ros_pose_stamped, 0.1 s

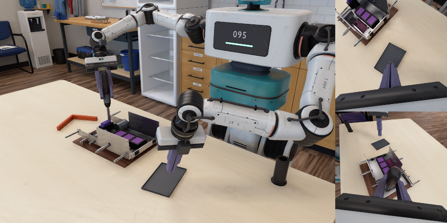R 387 -443 174, 32 57 -76, 87 -50 0, 30. L 476 -14 72, -12 -35 -93, -83 55 -10, 2. Base. Camera 990 442 577, -67 -61 -42, -67 74 -1
right_pose: {position: {x: 0.3870, y: -0.4426, z: 0.1743}, orientation: {x: -0.811, y: -0.471, z: -0.300, w: 0.174}}
right_gripper: {position: 0.0296}
left_pose: {position: {x: 0.4763, y: -0.0141, z: 0.0717}, orientation: {x: 0.456, y: -0.870, z: 0.130, w: 0.137}}
left_gripper: {position: 0.0016}
base: {forward: 0.0000, left: 0.0000, turn_left: 0.000}

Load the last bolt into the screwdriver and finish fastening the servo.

right_pose: {position: {x: 0.3864, y: -0.4420, z: 0.1678}, orientation: {x: -0.811, y: -0.472, z: -0.298, w: 0.176}}
right_gripper: {position: 0.0000}
left_pose: {position: {x: 0.4692, y: -0.0131, z: 0.0780}, orientation: {x: 0.472, y: -0.843, z: 0.163, w: 0.201}}
left_gripper: {position: 0.0004}
base: {forward: -0.0001, left: 0.0000, turn_left: 0.000}
